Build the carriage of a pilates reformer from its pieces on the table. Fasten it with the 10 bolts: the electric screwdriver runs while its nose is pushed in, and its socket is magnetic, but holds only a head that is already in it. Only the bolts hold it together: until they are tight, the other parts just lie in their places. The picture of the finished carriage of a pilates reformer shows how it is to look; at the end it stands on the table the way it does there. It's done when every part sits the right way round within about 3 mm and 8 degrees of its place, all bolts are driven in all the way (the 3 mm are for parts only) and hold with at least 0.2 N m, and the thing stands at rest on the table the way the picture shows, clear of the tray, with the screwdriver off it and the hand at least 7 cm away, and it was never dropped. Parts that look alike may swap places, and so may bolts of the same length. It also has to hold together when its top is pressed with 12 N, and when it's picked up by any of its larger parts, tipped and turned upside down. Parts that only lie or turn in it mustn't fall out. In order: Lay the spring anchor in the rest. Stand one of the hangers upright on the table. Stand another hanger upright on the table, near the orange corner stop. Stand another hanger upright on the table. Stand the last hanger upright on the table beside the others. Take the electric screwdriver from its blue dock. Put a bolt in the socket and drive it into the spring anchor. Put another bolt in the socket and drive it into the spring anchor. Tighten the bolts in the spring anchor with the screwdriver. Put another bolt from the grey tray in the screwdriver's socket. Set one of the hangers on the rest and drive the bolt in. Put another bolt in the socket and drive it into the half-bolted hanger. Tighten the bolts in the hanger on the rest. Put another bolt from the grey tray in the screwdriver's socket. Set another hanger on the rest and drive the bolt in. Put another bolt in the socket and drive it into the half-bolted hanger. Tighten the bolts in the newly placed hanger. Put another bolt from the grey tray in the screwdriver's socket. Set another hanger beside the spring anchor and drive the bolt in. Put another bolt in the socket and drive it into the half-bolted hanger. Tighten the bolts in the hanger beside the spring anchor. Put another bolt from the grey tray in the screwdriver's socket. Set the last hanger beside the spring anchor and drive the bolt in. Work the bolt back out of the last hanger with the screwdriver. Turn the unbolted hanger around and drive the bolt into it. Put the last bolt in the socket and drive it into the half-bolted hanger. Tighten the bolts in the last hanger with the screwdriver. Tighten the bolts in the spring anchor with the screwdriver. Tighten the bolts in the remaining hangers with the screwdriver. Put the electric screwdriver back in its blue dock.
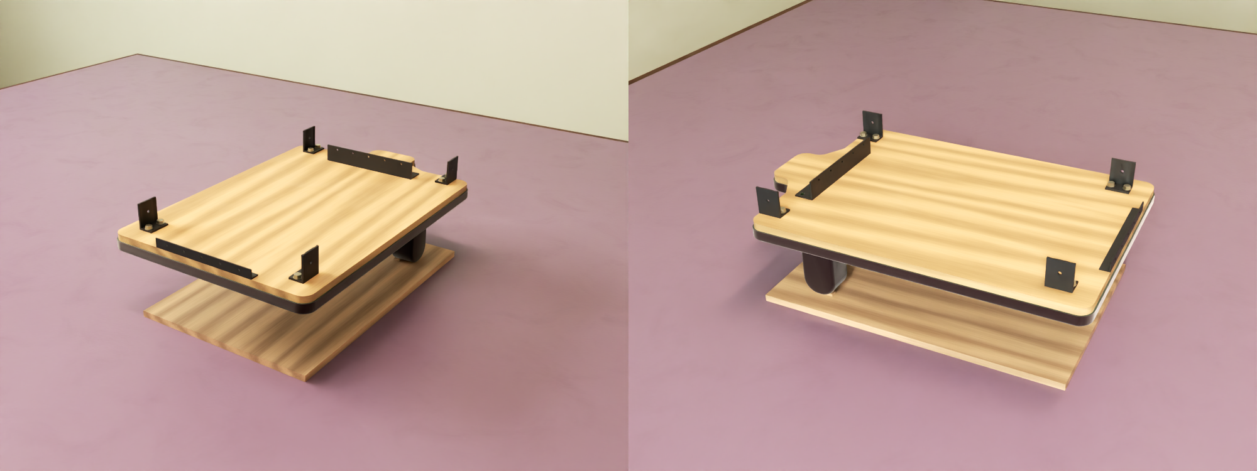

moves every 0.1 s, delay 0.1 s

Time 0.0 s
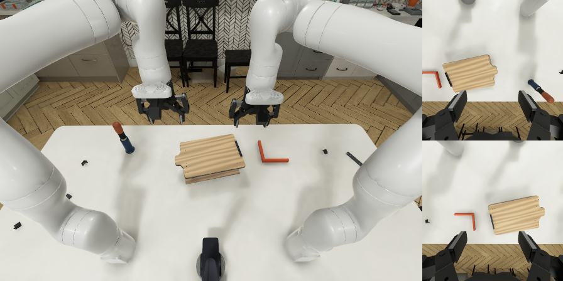C550 R534613359501600500400501498086e583529298 L468609358501600500400501499085e419529296

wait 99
R500505503500503500500
R501513507500509500500
R503524512500516500494
R504532517500521500500
R504538519500524500491
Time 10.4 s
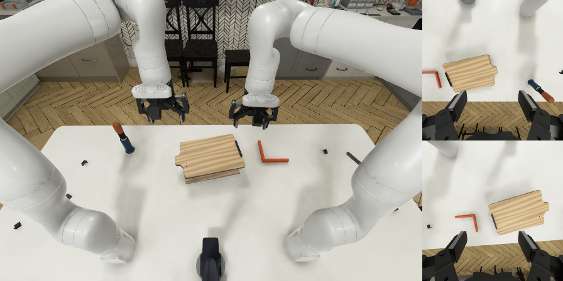C550 R534618362501600500401501511086e583529301 L468609358501600500400501499085e419529296

R504539519500525500500
R504539518501525500500
R505539518501525500497
R503539519501525501493
R503539521501526501500
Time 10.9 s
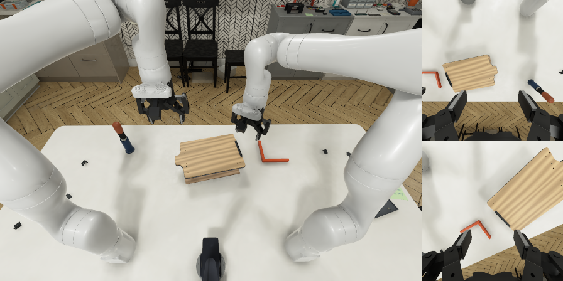C550 R537639372502600499416502554074e580532313 L468609358501600500400501499085e419529296

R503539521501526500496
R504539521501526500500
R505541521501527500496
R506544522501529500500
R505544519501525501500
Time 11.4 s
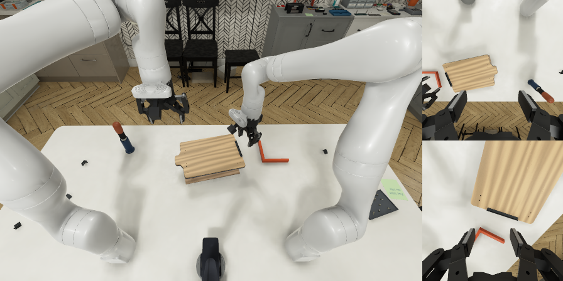C550 R539661383502600499452502588062e574538329 L468609358501600500400501499085e419529296

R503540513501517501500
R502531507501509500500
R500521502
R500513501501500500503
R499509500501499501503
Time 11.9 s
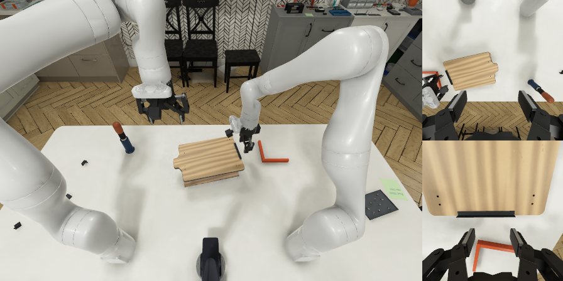C550 R541679389501600499478502598062e569545342 L468609358501600500400501499085e419529296

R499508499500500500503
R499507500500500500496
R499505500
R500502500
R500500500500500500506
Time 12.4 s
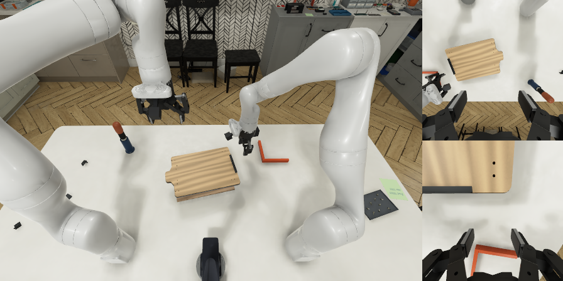C550 R540684389501600499478501597064e568547344 L468609358501600500400501499085e419529296

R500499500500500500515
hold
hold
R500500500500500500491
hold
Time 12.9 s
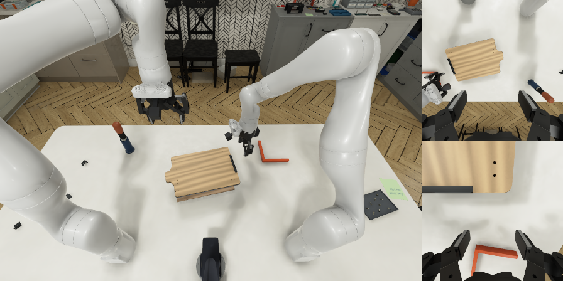C550 R540684389501600499477501597076e568547344 L468609358501600500400501499085e419529296

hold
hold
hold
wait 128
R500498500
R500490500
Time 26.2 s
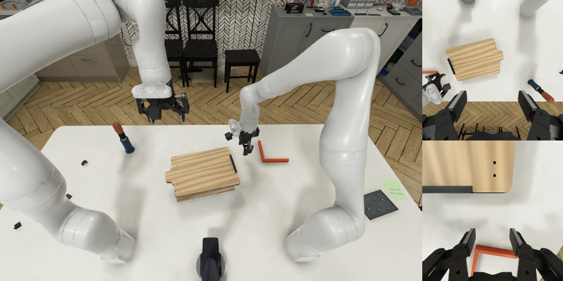C550 R540684389501600499477501597060e568547344 L468609358501600500400501499085e419529296

R501482501500501500503
R509477501500503500503
R521480499500505500495
R538488499500509500500
R551498498500513500497e518493491
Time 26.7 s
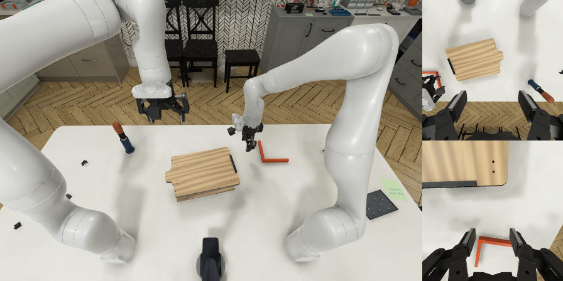C550 R544675389501600500481500598054e572543338 L468609358501600500400501499085e419529296

R556502500500515500500
R555502500500514500496
R555503499500514500500
R554503498500515500496
R554502498500515500500
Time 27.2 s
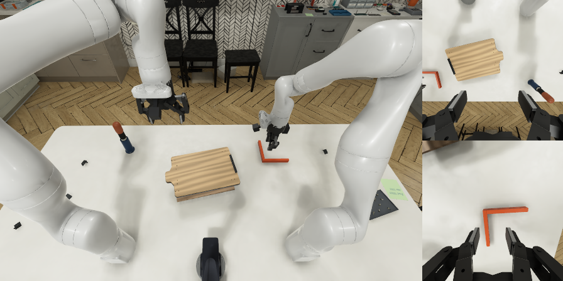C550 R573675389501600499507501600047e583540334 L468609358501600500400501499085e419529296

R555501499500514500495
R555501499500514500500
R555502499500514500496
R554503499500514500500
R555502500500515500496
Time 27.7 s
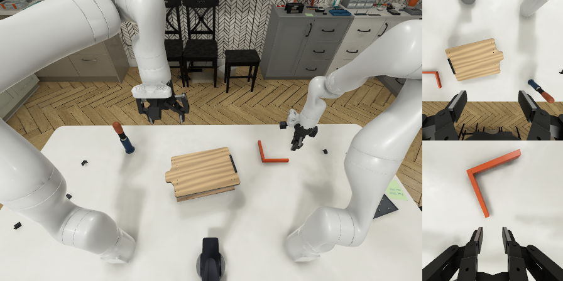C550 R602676388500600499533501594036e594540334 L468609358501600500400501499085e419529296

R555501499499515500500e518506506
R555501499500514500495
R554501499500514500500
R555502500500515499496
R555502500500514499500
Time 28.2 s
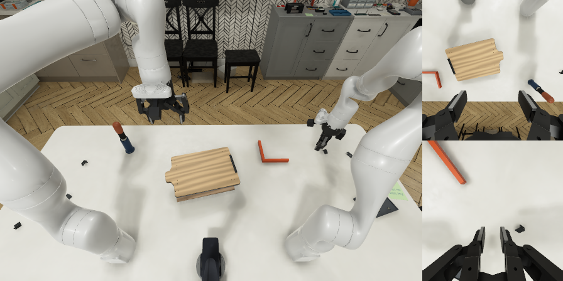C550 R631677387500600499557501582028e606544336 L468609358501600500400501499085e419529296

R555504499500514500496
R556503498500514500500
R557502499500514500495
R557501499500515500500
R556502499500515500496
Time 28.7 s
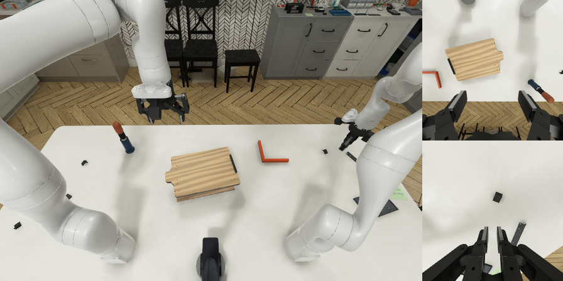C550 R661678387500600499576501565016e620551340 L468609358501600500400501499085e419529296

R552504500500513500500
R546507499500512500500
R528512500501507499500
R510515501501503499500
R500511501e499505507
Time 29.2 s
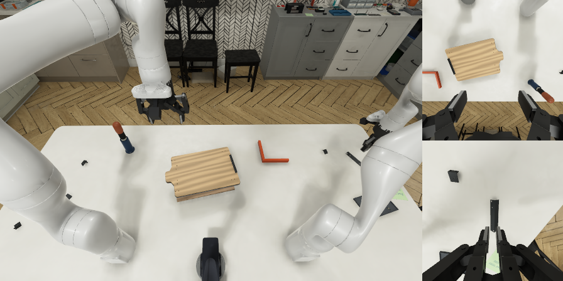C550 R686681386499600499589501546012e634561344 L468609358501600500400501499085e419529296

hold
R500499501
hold
hold
hold
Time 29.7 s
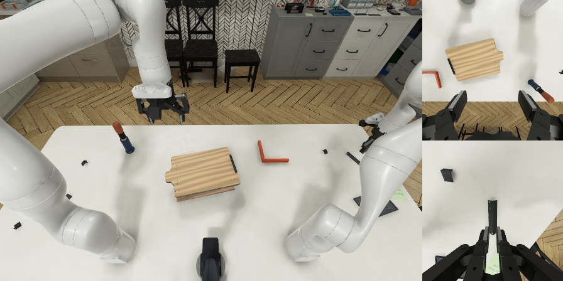C550 R686684387500600499589501545012e634562346 L468609358501600500400501499085e419529296

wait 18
R500501500
R500507500
R500515499
R501522499
R502523499
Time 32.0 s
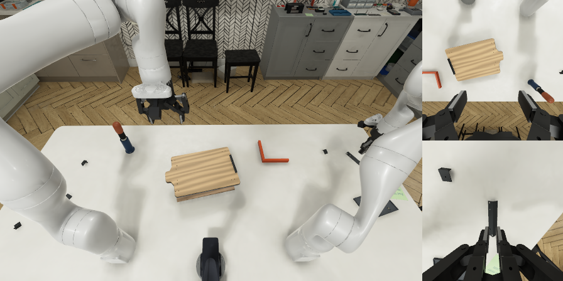C550 R686686387500600499589501545012e634564346 L468609358501600500400501499085e419529296

R501521499500499500500
R500518499
R500512500500500500500
R500507500
R500505500
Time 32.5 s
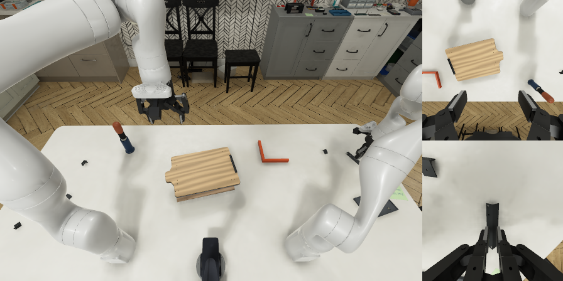C550 R687697386499600499589501546012e638568349 L468609358501600500400501499085e419529296

R500504500
hold
hold
hold
hold
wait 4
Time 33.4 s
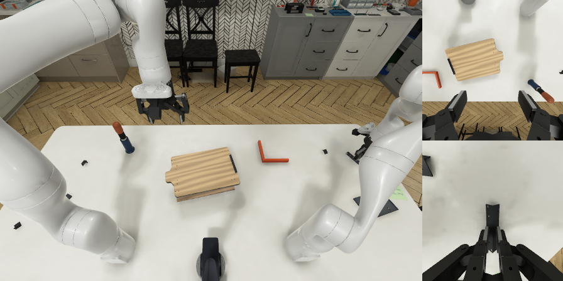C550 R687699386500600499589501546012e638569349 L468609358501600500400501499085e419529296

R500503500
R500505500
R495506499500503500500
R489505497500508500500
R480504495500512500500
R473504492499515501500
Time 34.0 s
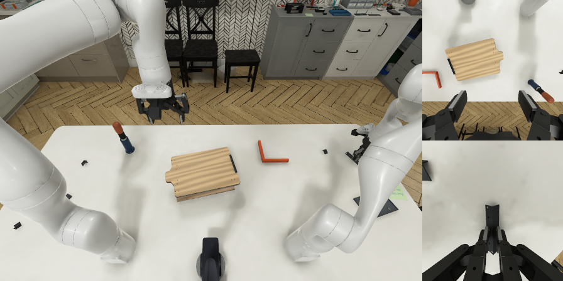C550 R685700386500600500592500539013e637569350 L468609358501600500400501499085e419529296

R470504491499517501500
R470504491499518501500
R470504491500519501500
R470504491499519501500
R470504491499518501500
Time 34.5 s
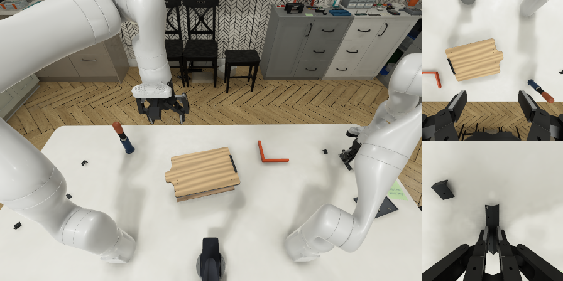C550 R671700382500600500600500507013e628563351 L468609358501600500400501499085e419529296

R469504491499518501500
R469504490500518501500
R469504490500518501500
R469504490499518501500
R468504490499518502500
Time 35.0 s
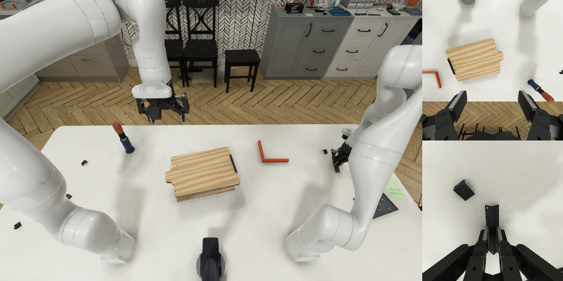C550 R657700378500600500597500474013e617558352 L468609358501600500400501499085e419529296

R466504490499518502500
R464504489499518501500
R462504489499517501500
R461504488499516501500
R461503487499514501500
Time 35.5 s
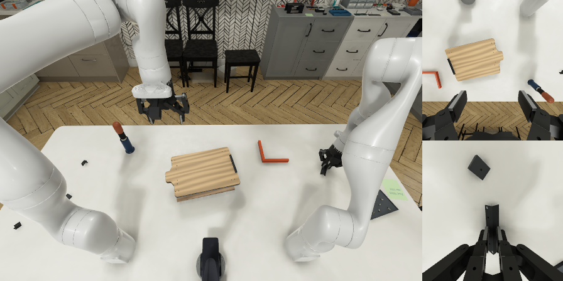C550 R643700374500600500585500447013e606554352 L468609358501600500400501499085e419529296

R460503487499513501500
R461503487500511501500
R461503488500508501500
R461503487499506501500
R460503487499505501500
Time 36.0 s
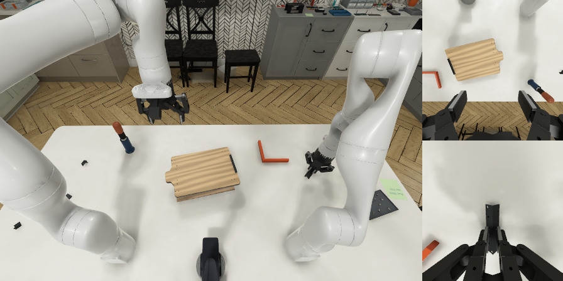C550 R622700368500600501571501429013e594550349 L468609358501600500400501499085e419529296

R461503487
R461503487499501501500
R461503487499501501500
R461503487499501501500
R461502487499501501500
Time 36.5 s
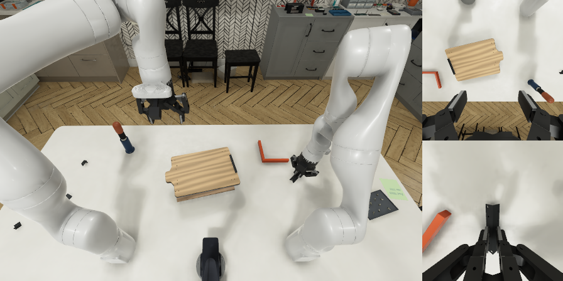C550 R604700362500600501567501426013e583547346 L468609358501600500400501499085e419529296

R461502487499501501500
R465502488
R469502490499501501500
R476502492
R483502494
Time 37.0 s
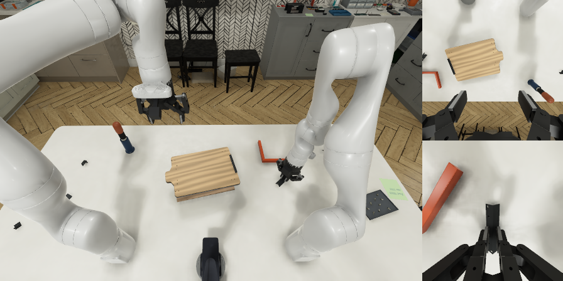C550 R587700357499600500565500424013e572545342 L468609358501600500400501499085e419529296

R490502496
R494502497
hold
R497502498
Re519498501
hold
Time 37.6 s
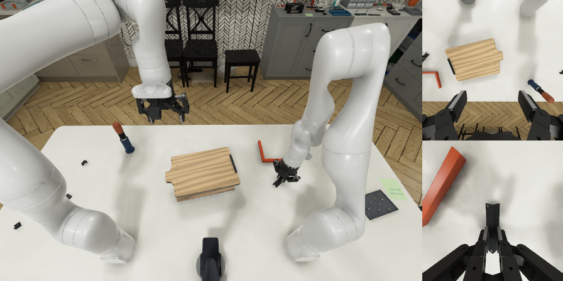C550 R584700356499600500565500424013e569545341 L468609358501600500400501499085e419529296

hold
hold
hold
hold
hold
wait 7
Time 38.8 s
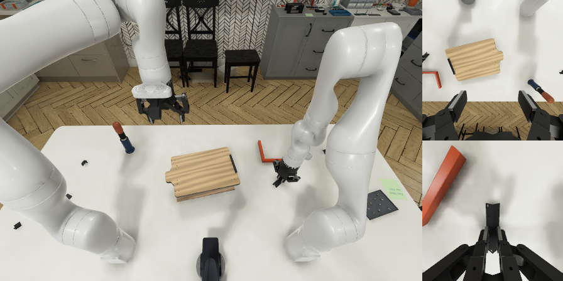C550 R584700356499600500565500424013e573544341 L468609358501600500400501499085e419529296

hold
hold
hold
hold
hold
hold
hold
hold
hold
hold
hold
hold
hold
hold
hold
hold
hold
hold
hold
hold
hold
hold
hold
hold
hold
hold
hold
hold
R498502499500500500500
hold
hold
hold
hold
hold
hold
hold
hold
hold
hold
hold
hold
hold
hold
hold
hold
hold
hold
hold
hold
hold
R499502499
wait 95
R499502499
hold
hold
hold
hold
hold
hold
hold
hold
hold
hold
hold
hold
hold
hold
hold
hold
hold
hold
hold
hold
hold
hold
hold
hold
hold
hold
hold
hold
hold
hold
R501502500499502500500
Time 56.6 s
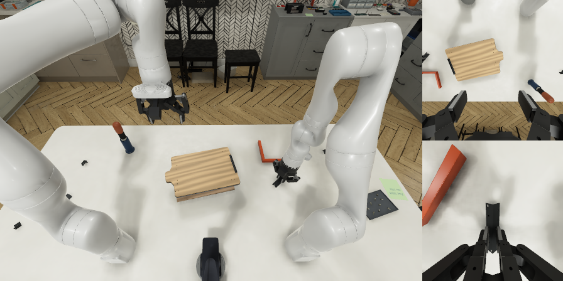C550 R584700356499600500565501424013e573544341 L468609358501600500400501499085e419529296

R506502501499506500500
R512502503500510500500
R518502504500514500500
R517502504500514500500
R518502505500514500500
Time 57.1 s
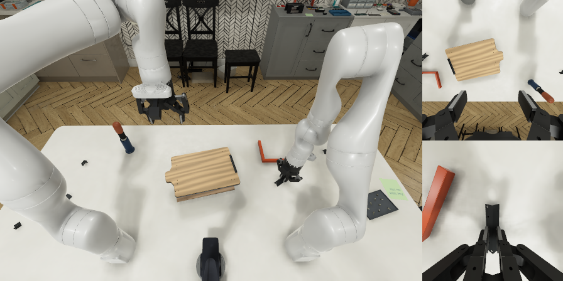C550 R588700357499600500553500415013e575544342 L468609358501600500400501499085e419529296

R518502505500515499500
R518502505500515499500
R516502505500514500500
R515502504500512500500
R512502503500509499500
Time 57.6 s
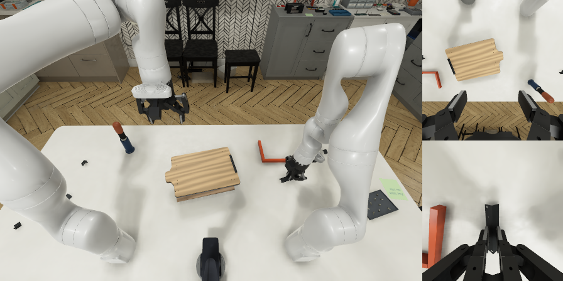C550 R596700360498600500530501405013e578546344 L468609358501600500400501499085e419529296

hold
hold
hold
hold
Re505501501
hold
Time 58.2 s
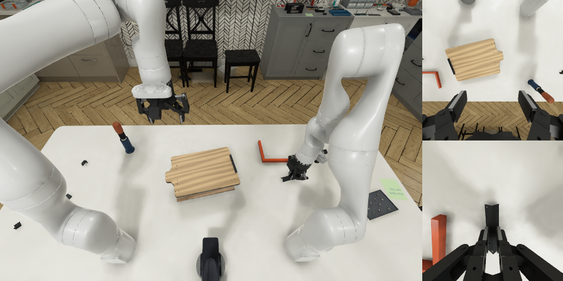C550 R597700360499600500525500403013e578546344 L468609358501600500400501499085e419529296

hold
hold
hold
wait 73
R502502500500500500509
hold
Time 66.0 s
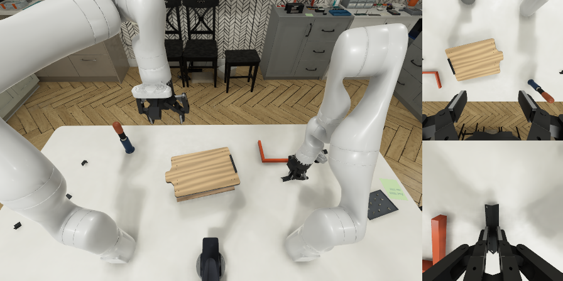C550 R598700360499600500525500403013e579546344 L468609358501600500400501499085e419529296

hold
hold
R500497500 L503502500
R500488501 L510507499501500499500
R502482502501497500500 L520514499503499498493
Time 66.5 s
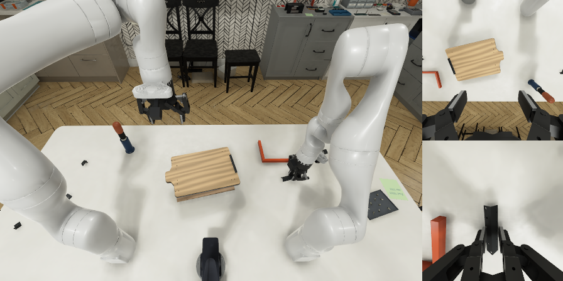C550 R598699360499600500525501403022e580546344 L469609358501600500400501499085e419529296

R506481502504490501500 L532520499504499496500
R510483501506485502500 L540525499505499495488
R511488501507484502500 L544529498506498495500
R509492502507486503500 L546530499506498495496
R507494501506487503500 L547530498506499494500
